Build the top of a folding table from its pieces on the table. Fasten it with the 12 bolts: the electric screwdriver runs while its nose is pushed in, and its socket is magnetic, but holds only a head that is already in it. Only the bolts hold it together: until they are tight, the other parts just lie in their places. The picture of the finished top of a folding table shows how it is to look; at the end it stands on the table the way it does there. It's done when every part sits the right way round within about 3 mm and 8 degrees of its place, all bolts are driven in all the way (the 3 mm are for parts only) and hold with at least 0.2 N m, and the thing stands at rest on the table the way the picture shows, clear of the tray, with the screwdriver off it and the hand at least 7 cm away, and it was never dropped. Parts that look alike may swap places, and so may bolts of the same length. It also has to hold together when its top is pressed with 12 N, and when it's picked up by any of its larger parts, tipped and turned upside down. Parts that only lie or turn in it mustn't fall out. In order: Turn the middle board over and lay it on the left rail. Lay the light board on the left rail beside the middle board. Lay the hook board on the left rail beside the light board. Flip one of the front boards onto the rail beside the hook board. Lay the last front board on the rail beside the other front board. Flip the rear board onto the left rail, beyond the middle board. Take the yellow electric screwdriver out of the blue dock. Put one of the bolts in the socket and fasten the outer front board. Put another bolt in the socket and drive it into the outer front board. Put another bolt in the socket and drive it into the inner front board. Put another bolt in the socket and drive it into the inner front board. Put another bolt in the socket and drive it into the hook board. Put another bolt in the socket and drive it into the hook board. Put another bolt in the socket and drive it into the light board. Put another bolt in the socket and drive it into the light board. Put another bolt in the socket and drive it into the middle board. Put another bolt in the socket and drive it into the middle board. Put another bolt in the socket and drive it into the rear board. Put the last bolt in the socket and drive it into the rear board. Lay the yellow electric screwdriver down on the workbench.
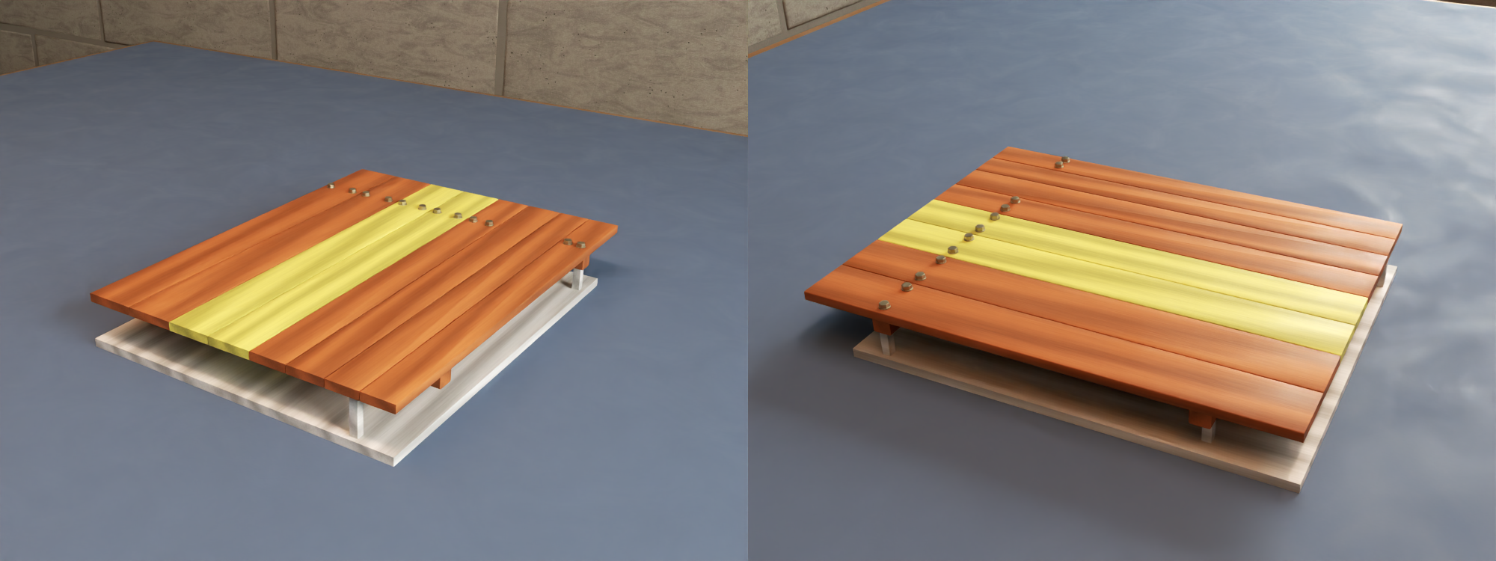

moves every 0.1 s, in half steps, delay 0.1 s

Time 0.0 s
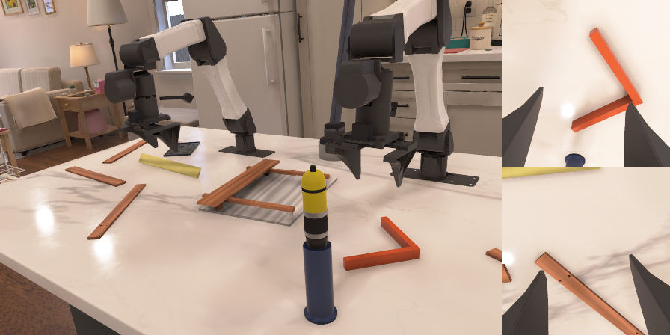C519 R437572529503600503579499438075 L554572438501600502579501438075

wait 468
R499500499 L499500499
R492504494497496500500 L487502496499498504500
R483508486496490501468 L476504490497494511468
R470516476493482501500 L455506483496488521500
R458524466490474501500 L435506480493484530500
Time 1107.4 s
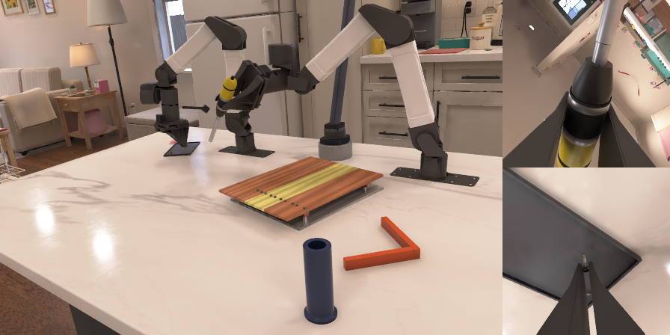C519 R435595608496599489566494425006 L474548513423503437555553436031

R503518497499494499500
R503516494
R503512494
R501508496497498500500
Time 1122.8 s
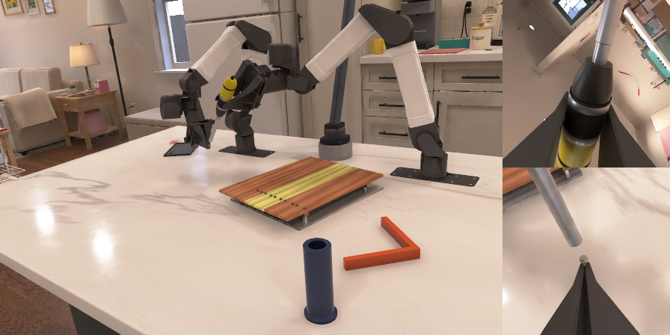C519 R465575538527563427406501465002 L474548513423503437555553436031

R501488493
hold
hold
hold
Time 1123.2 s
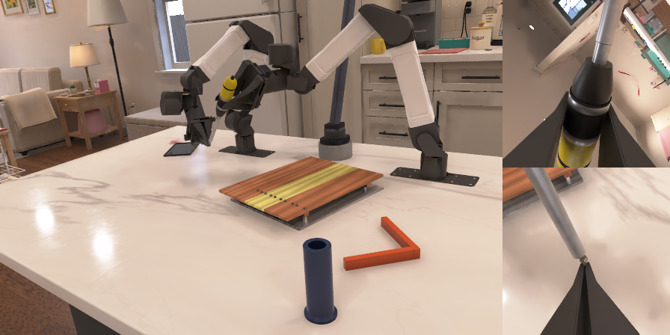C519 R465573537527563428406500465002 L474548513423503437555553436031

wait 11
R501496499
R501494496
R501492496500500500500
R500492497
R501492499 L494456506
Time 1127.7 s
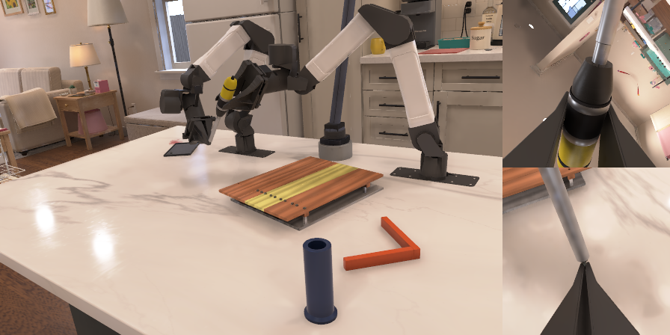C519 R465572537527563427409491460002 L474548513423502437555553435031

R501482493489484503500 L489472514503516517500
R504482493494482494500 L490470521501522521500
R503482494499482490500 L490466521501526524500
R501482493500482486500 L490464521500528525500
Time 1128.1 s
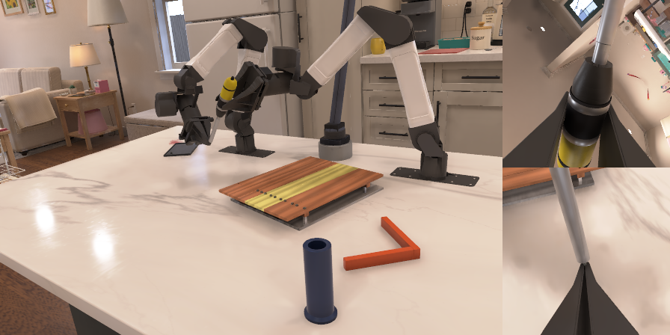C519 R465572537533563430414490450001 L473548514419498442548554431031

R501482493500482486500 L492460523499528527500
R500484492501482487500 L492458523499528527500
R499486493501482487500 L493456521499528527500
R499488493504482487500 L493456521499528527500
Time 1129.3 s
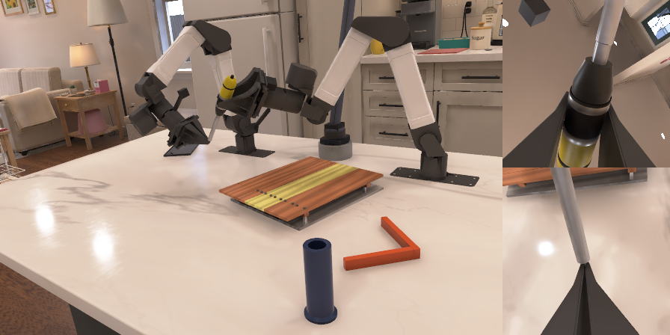C519 R465570536566561456436514425001 L471548515406476477509549414031

R504488493494508497500 L503466520506504511500
R504488493493508499500 L503466517507502510500
R506488494493508499500 L501464516507502510500
R503490494494506500500 L501454513507502513500
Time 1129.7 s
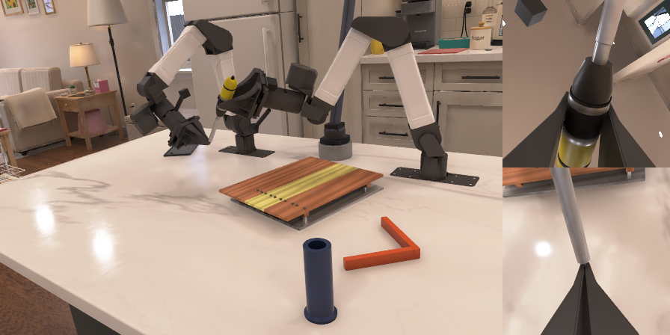C519 R465570536563562454433513426001 L472548516406477475511550414031

R501494499496504501500 L503442508507500518500
R497498500499502501500 L504432501509500523500
R496504501500500503500 L506422497507500527500
R494508503501500504500 L507416496507500530500
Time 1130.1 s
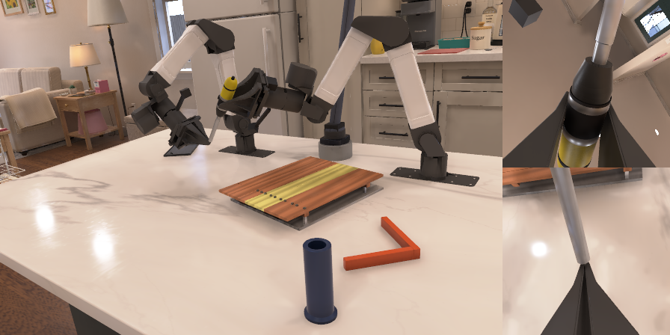C519 R465571536562563452432511427001 L472548515406478472514551415031

R494510503503500506500 L507410499507500530500
L507410499509500531500
hold
hold
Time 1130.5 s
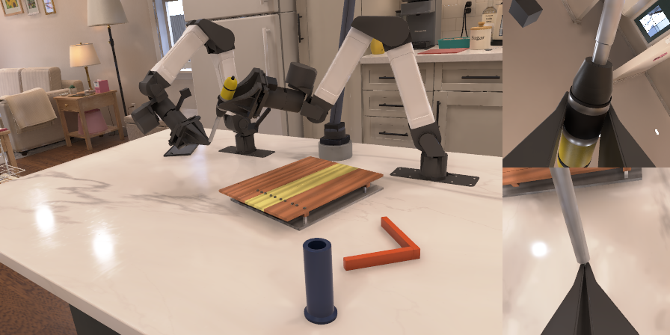C519 R465571536562563453432512427001 L472548514407478472514551415031

hold
hold
L508408497
hold
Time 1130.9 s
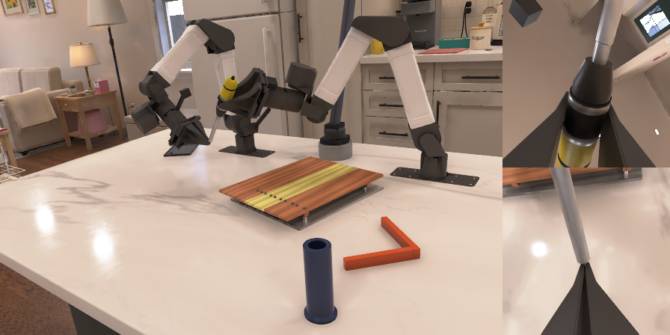C519 R465571536562563453432512427001 L472548515406478472514551415031

hold
hold
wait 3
R496508504501500504500 L507412499507500530500
R496506504501500504515 L507416499
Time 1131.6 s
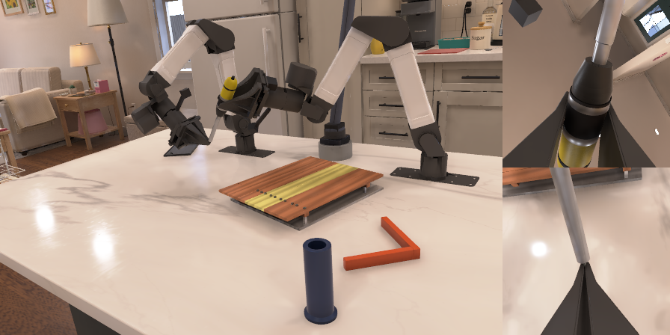C519 R465571536562563453432512427001 L472548515407478472514551415031

L507416496
L506418497507500527500
hold
hold
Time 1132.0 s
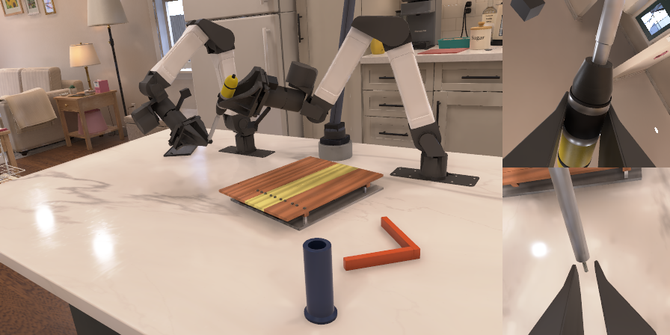C519 R465571536562563452432512428016 L472547514407477472513551415031

hold
L506430500
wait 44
R493506504 L506430500
R492508506501498504500 L507428499
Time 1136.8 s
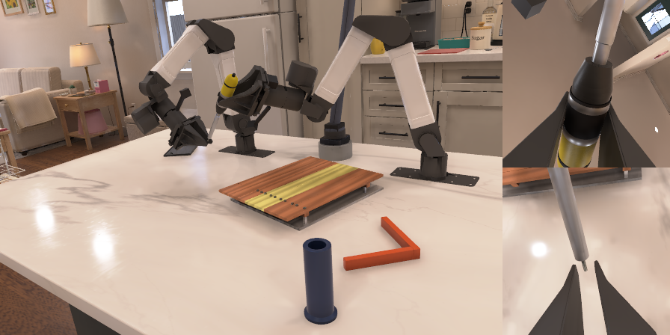C519 R465571536562563452432512428016 L472546515407477472513552415031

R492506506 L508426494
R497508503503494506500 L508426497
R507514499506488511500 L510426493
R521520487507482518500 L508428486504502521500
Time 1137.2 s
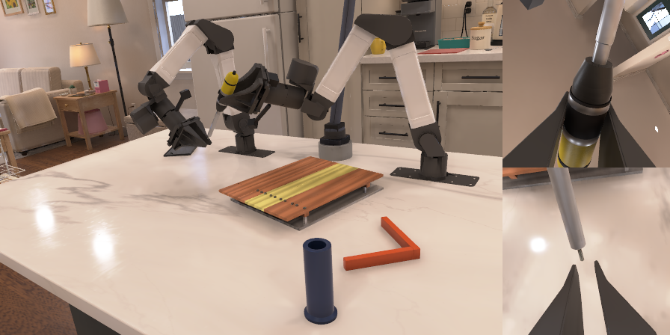C519 R464572537561565455434511426016 L472544514407476471513552415031

R537524475510476527500 L504430473500502520500
R555524462509470537495 L501432459494502517500
R569524450509468542500 L500434443492504514500
R581522445503470545500 L497436426486506511500
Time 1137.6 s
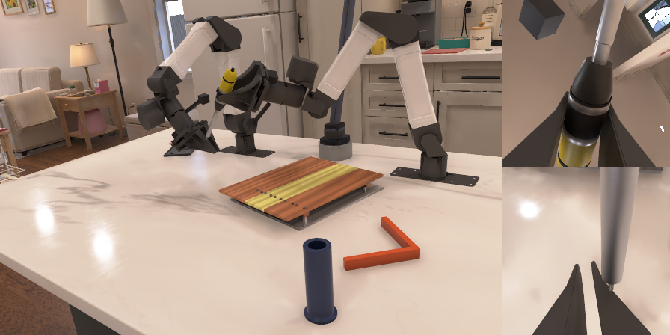C519 R472577531553580470447504416011 L471542508407476473513548413031

R595514442497470542500 L493444411480508509500
R595510442489474540500 L491452409475514503500
R590510443483480537500 L496450414470520501500
R588514449480484531503 L504442422469526503500
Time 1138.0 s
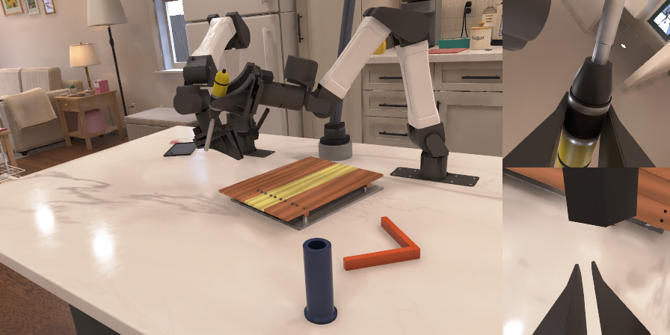C519 R489581519532591475465486407011 L469545490403482482511534406031

R579516455480488525500 L511436435469534503500
R566522465482492518496 L517436460470542504500
R552524476484494513496 L521440487469550506500
R534528489492498508500 L525442514473552507500
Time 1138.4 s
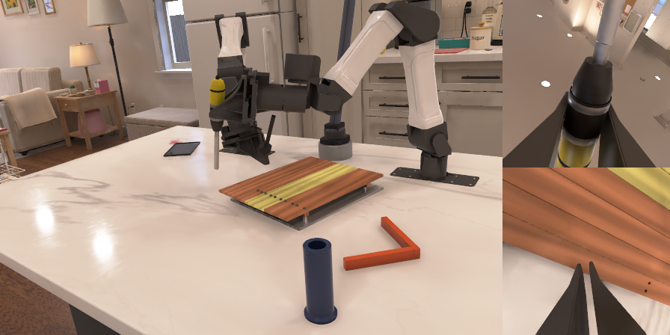C519 R504584511519591464476469408008 L471548479401495510490518402031

R517532497499500507500 L527440535476554510500
R504534507506500506500 L526442545479552513500
R496534516510500504500 L521448547482546516500
R493534521511500506500 L516456538486534517500
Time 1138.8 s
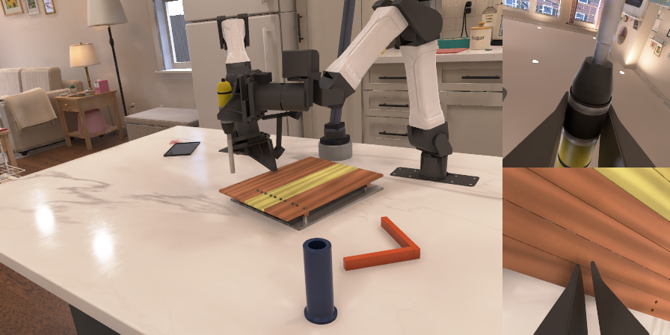C519 R507588510516591463478466408010 L477550487411503545456512411031

R494542528514500506503 L510468527489524514500
R490548533518502507503 L504478513492514514500
R492552540521500507496 L499480501
R490554541 L494480497
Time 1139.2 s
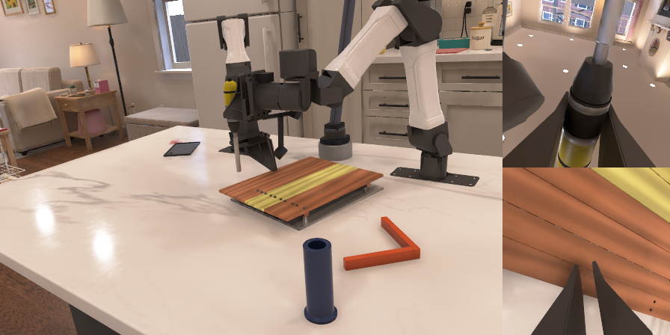C519 R507589510516592463478467408008 L480550492419504558442509419031

L494474497493502513500
L496470496
hold
hold
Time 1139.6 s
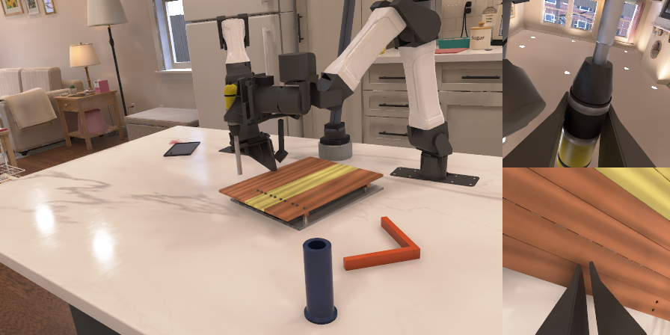C519 R507588510516591463478466408008 L480552492419505559442510419031

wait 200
R490552538
R492548534518502507500 L494458497493500516500
R494542528517502506500 L494454497
R496532521513500504500 L494448497
R496520516510500504500 L494440497
R496506510506500503500 L496434496
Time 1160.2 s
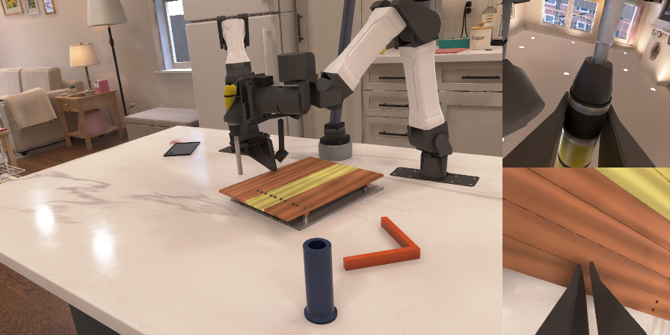C519 R507588510517591462478466408008 L480552493419505559442511419031

R490490507503502503500 L496434499
R477478506501504504500
R456472507500506506500
R435474511501510507500
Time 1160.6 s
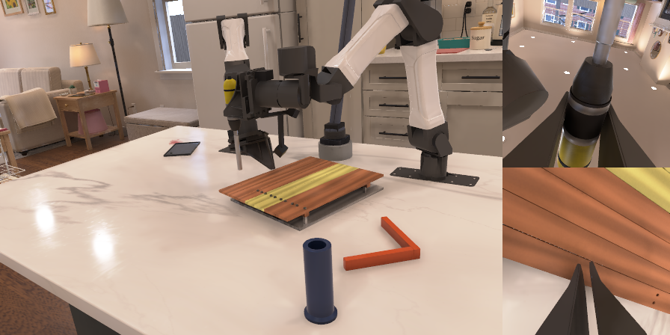C519 R505586511516592464477468408008 L480549493419505559442510419031

R418484523503514508500 L494454503490500518500
R405494533506516508500 L494456508484502521500
R397502541508518508503 L496460518479502524500
R397510552511518508500 L496464530470502527500
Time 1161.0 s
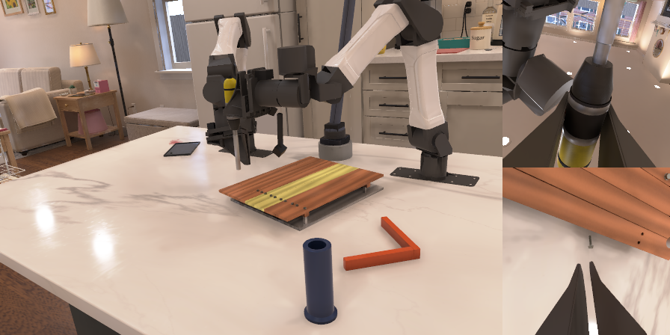C519 R488584515507593464469468410008 L480549494420505559441505419031

R400514561511518508500 L499466538463504531500
R402514567511520506500 L500468545453504535500
R404512568511520503500 L504470549448504538500
R408510572513520501500 L507470552443506540500
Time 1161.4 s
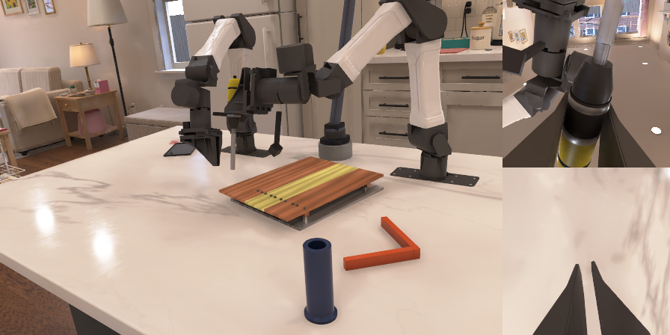C519 R467586526498596471458473413011 L481551502420510560440480423031

R414508578513520501500 L511468554442510541500
R417506584513520501500 L514470559443512542500
R422506584511520500500 L517472568448516541500
R425506589511520497500 L520474579451520541500
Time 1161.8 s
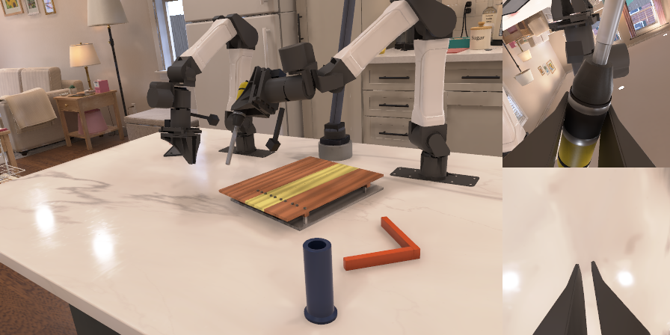C519 R450587541493597479447478418011 L485554513423519561440445442031

R432506593513520496500 L521474586455522540500
R438504599511518494500 L521476595462524538500
R445502603511518494500 L521476598469526537500
R449498605510520493500 L523478596475528534500
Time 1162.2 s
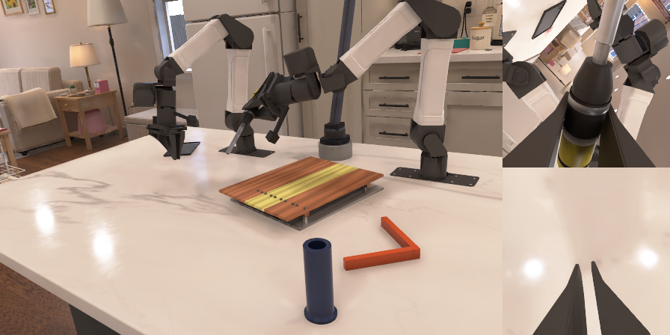C519 R437588559494599486435485425011 L492560531431528567441425470031

R456496606507520493500 L521474589477526534500
R462498609506520492500 L517468579483522534500
R469500610506518492500 L513466564489518531500
R475502605504518490500 L504464547494514528500
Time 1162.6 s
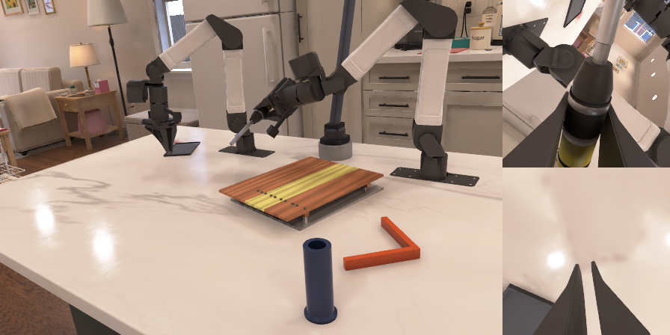C519 R428588580497600492424492435011 L499564547440532573445417492031

R480504596504516490500 L497460531499508524500
R486510585503514492500 L490456518
R492516571501510493500
R497520551500506494500 L483450506503502523500
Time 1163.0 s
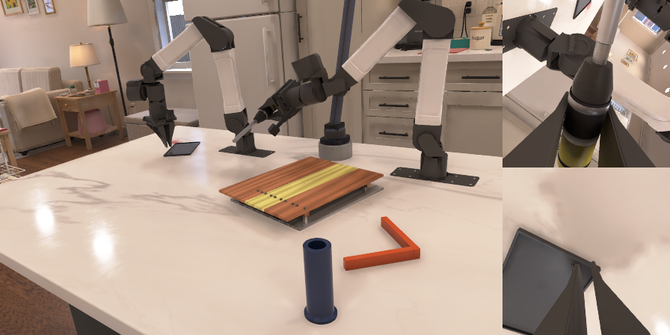C519 R424589598501600493418497444011 L502566551443533575446416497031

R501520533501504496500 L483450506
R500518520
R499516510
hold
